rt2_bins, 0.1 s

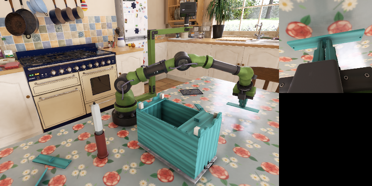R 380 528 58, -7 40 -91, -99 -17 0, 7. Camera 718 -415 500, -75 53 -39, 59 80 -5

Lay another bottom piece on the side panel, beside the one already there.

0 129 117 142 125 130 120 255
